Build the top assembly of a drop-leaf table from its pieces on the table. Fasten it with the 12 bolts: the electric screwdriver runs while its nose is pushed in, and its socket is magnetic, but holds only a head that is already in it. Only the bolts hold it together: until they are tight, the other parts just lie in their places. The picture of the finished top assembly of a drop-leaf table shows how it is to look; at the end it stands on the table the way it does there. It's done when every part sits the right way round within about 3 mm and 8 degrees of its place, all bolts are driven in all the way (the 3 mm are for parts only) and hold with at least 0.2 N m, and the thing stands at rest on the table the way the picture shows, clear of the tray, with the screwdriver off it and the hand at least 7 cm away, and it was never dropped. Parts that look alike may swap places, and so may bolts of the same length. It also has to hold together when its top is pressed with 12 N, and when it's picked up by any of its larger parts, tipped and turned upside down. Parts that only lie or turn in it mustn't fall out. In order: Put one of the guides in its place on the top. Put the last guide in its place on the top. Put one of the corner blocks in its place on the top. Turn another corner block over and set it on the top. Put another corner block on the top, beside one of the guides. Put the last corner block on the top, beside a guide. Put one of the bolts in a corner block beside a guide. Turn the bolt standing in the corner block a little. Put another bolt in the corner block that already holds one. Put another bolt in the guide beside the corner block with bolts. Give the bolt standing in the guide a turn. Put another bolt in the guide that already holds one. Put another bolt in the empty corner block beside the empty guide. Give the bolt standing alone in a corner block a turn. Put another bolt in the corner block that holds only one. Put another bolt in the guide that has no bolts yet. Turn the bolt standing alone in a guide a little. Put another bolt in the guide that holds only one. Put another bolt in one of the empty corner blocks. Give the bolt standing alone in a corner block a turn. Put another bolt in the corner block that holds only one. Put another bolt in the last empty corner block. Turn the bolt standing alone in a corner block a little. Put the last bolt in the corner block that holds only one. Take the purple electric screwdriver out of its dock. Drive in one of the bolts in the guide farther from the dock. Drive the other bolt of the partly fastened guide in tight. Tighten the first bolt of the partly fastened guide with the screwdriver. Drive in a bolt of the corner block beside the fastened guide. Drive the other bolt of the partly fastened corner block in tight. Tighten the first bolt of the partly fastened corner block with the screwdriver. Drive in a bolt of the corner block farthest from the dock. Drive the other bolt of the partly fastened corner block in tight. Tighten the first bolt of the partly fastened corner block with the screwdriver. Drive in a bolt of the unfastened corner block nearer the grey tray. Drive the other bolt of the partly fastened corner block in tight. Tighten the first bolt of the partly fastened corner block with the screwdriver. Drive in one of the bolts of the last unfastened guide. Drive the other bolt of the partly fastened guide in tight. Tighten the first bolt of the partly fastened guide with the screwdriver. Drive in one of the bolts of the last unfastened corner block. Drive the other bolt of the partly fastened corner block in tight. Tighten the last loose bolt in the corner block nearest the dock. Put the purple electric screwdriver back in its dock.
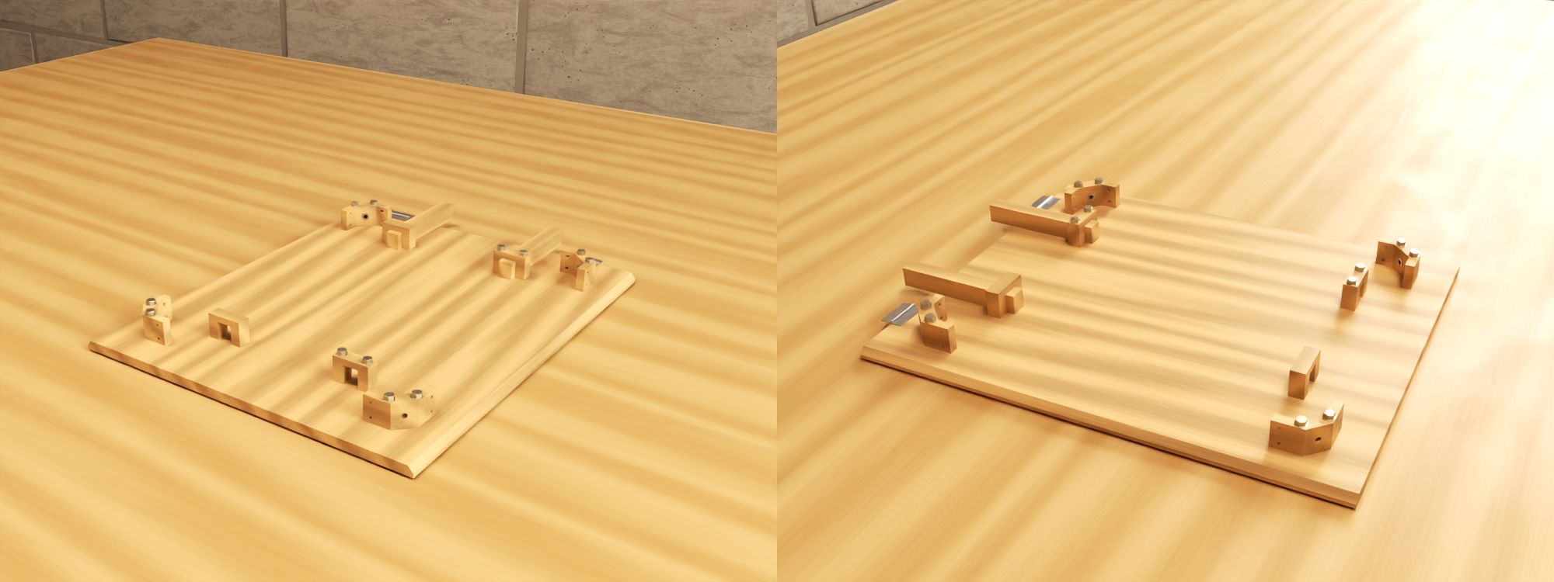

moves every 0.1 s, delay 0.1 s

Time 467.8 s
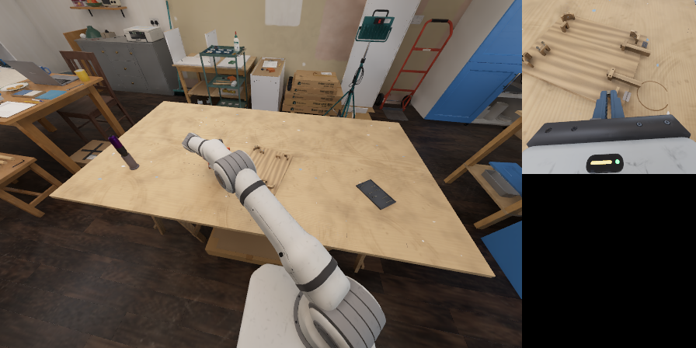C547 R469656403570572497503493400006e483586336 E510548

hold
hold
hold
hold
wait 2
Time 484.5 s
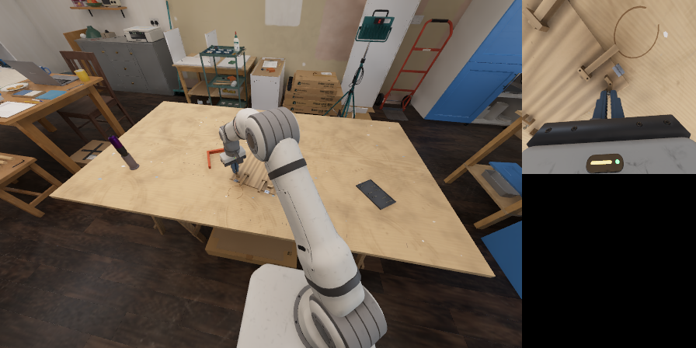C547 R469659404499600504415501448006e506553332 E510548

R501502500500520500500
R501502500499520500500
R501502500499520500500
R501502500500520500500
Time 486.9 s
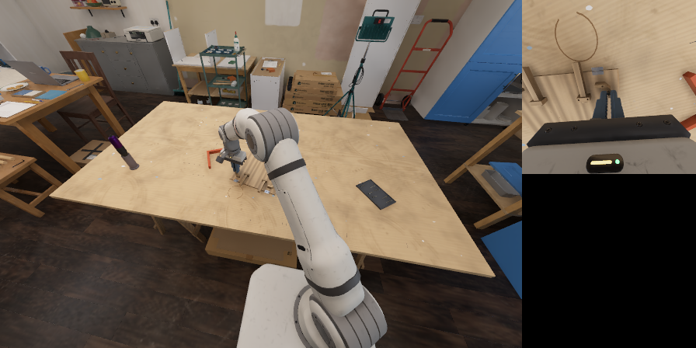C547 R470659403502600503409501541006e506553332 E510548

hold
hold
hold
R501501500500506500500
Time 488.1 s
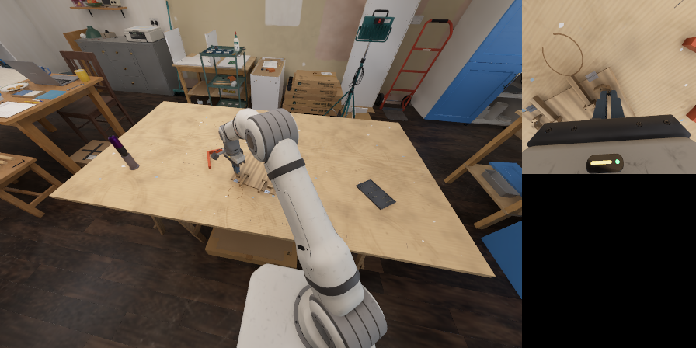C547 R470660403503600501434501575006e506554333 E510548

R502502500500519500500
R501502500500519499500
R501502500500520499500
R500502499500519499500
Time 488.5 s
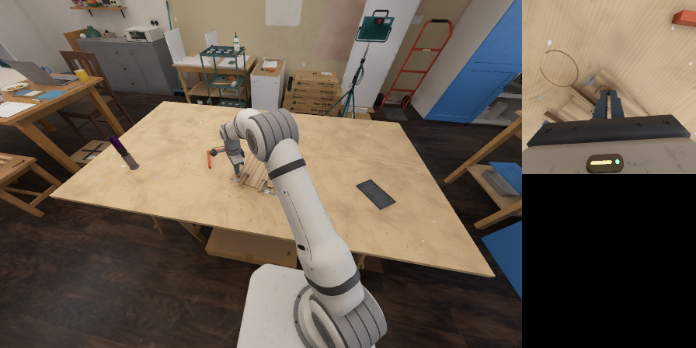C547 R470660403502600500454501589006e506554333 E510548

R501502499500519500500
R501502499500519500500
R501502499500520500500
R500502499500520499500
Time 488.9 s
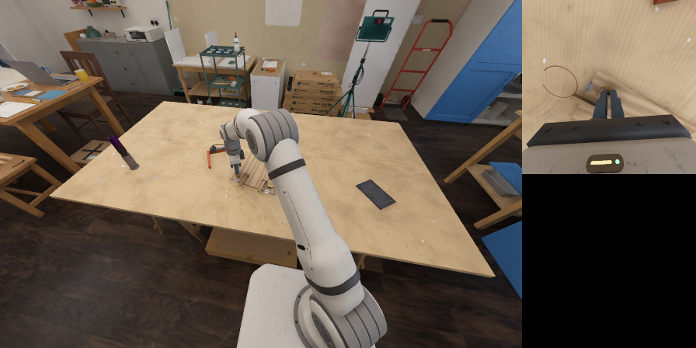C547 R470660403503600499483501598006e506554333 E510548

R500502499500519499500
R500502499500519500500
R500502499500519500500
R500502499500520500500
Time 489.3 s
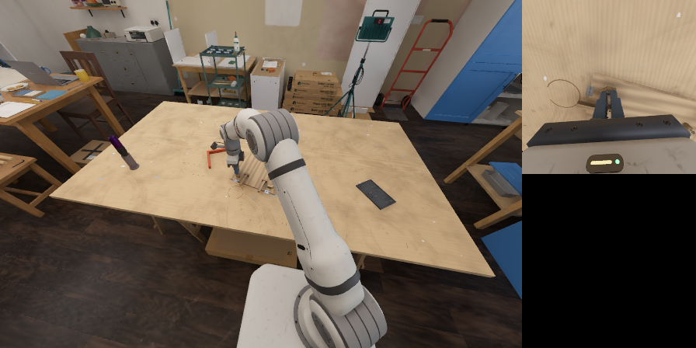C547 R470660403503600498510502599006e506554333 E510548

R500502499500520499500
R500502499500519500500
R500502499500519500500
R500502499500519500500
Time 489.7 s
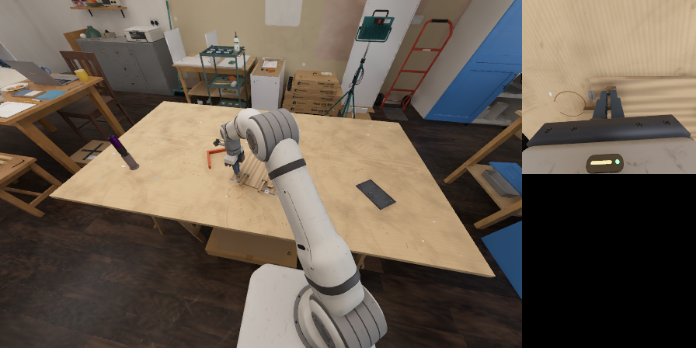C547 R470660403502600497537502593006e507554333 E510548

R500502499500520499500
R500501499500520499500
R500501499500519500500
R500500499500513500500
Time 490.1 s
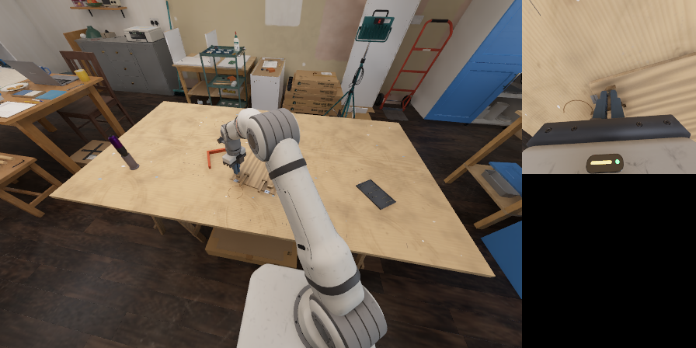C547 R470660402501600497561502579006e507554333 E510548

R500499499
hold
hold
hold
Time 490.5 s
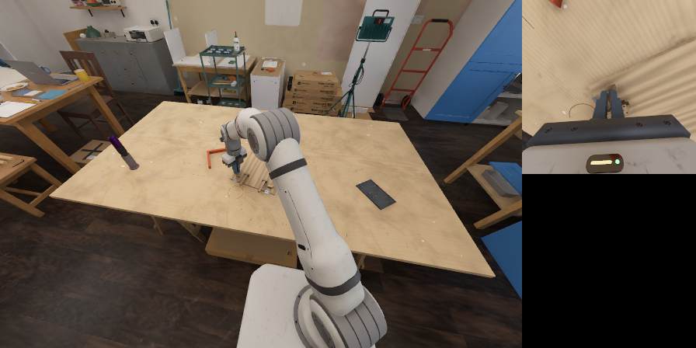C547 R470659402501600496570502572006e507554333 E510548

hold
hold
R500499500
R500499500
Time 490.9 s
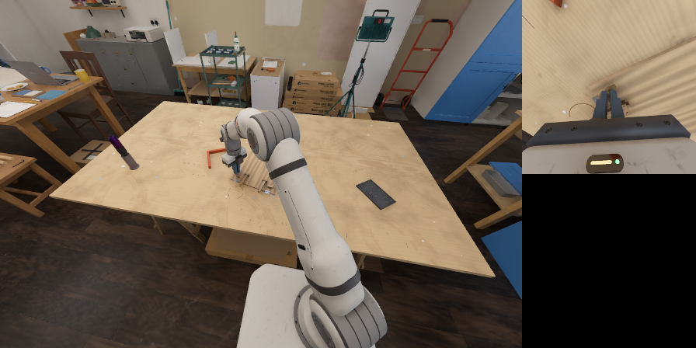C547 R470659402501600496569502572006e507554333 E510548

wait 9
R500501500
R500501500500500500514
R500500500500500500505
hold
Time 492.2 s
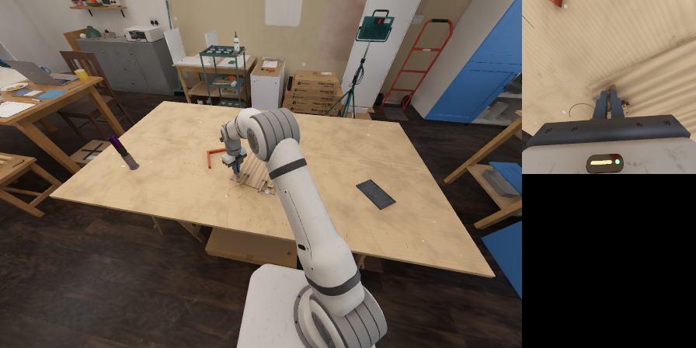C547 R470660402501600496569502572006e507554333 E510548

hold
hold
hold
hold
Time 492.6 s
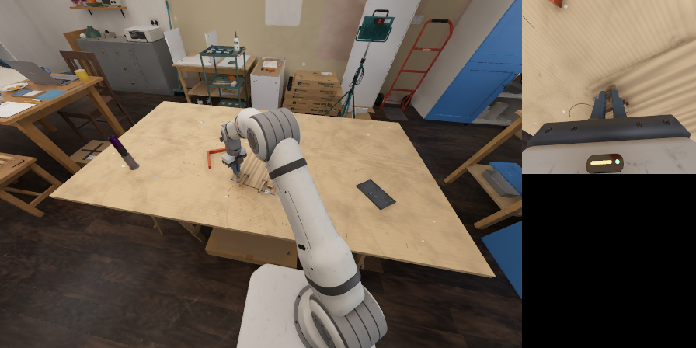C547 R470659402501600496569502572011e507554333 E510548

hold
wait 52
R500500500500500500505
R500500500501497500500
R501500499502493500500
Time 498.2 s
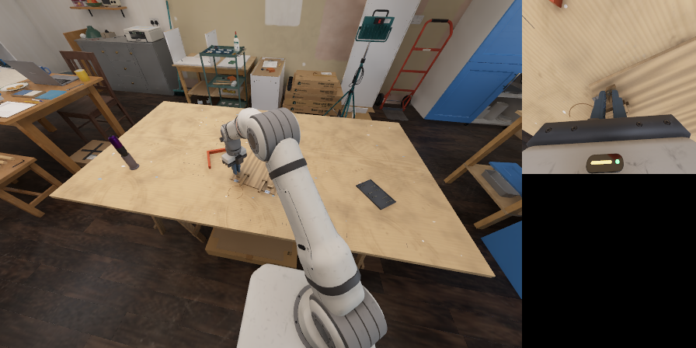C547 R470659402501600496569502572011e507554333 E510548

R501500499502491501500
R500500500502490501497
R500501500502487501500
R500500500501482500500
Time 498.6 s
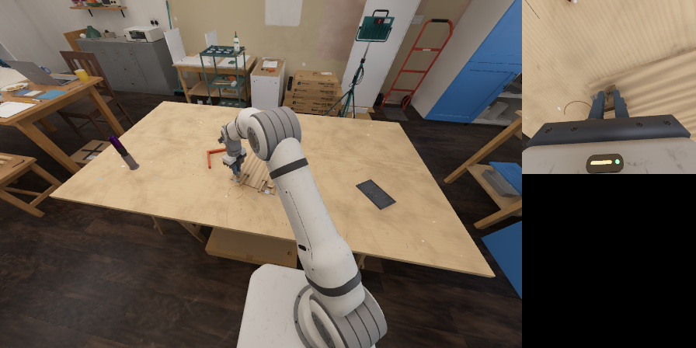C547 R470659402500600499561501579016e507552332 E510548

R501499501500480500500
R501500502500479500500
R501500501500480500500
R500500501500480500500
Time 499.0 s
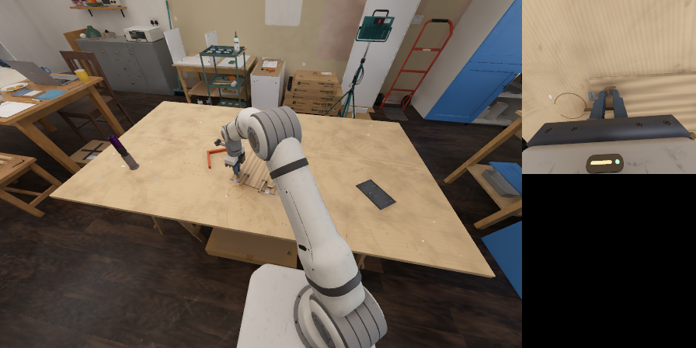C547 R470660402500600500534500594013e507552332 E510548

R500499501500480500500
R500500501500479500500
R500499501500479500500
R500500501500479500500
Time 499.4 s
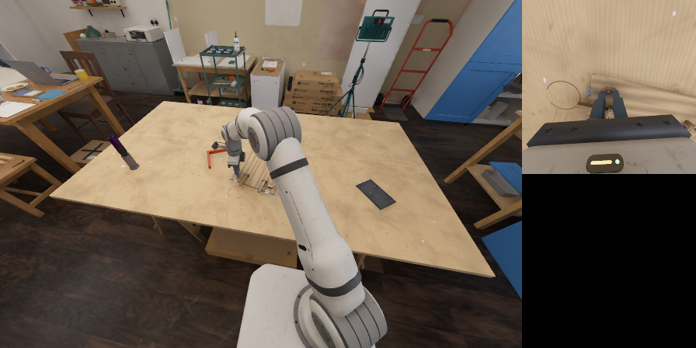C547 R470659403500600500510500600013e507552332 E510548

R500500501500480500500
R500500501500480500500
R500500501500480500500
R500500501500479500500
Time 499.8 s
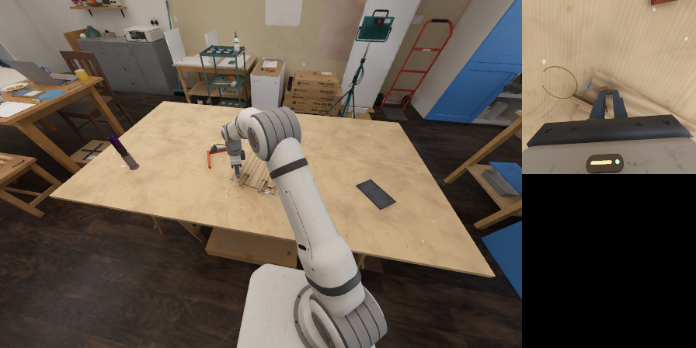C547 R470659403500600501477499597013e507553332 E510548

R500499501500479500500
R500499501500480500500
R499500500500480500500
R499500500500480500500
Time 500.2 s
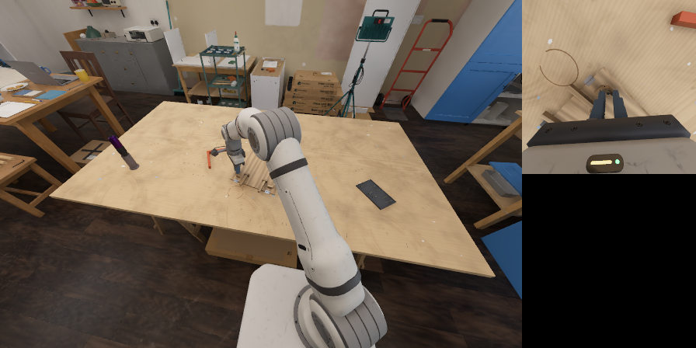C547 R470659403500600501453499588013e507553332 E510548

R499500501500479500500
R499499501500479500500
R499500501500480500500
R499499500500480500500
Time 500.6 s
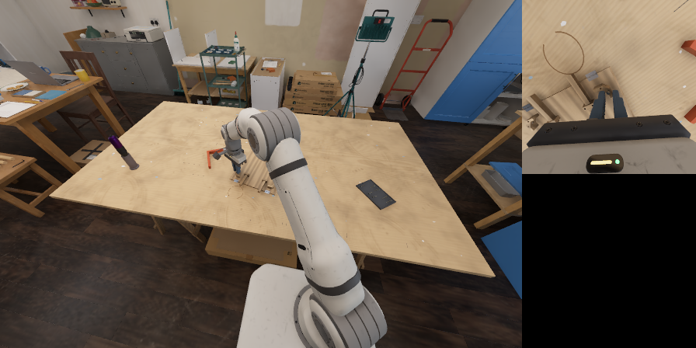C547 R470660403500600501427499568013e507553332 E510548

R500500500500480500500
R499500501500479500500
R499500501500479500500
R499500500500479500500
